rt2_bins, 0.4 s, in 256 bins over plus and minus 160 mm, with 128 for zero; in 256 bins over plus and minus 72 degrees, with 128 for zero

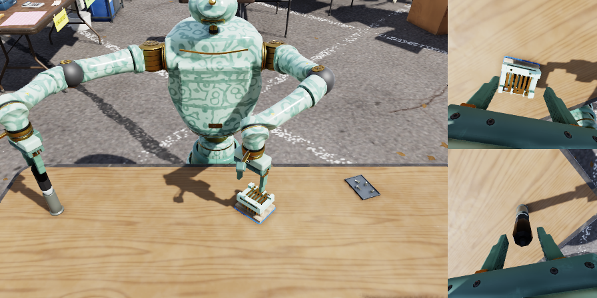R 544 -563 976, 0 0 -100, -59 -80 0, 52. L 562 118 914, 0 0 -100, -67 -75 0, 80. Base. Camera 1357 21 1695, -78 1 -63, 1 100 0

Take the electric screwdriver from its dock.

0 128 128 92 128 127 128 154 128 128 128 128 128 128 70 128 128 128
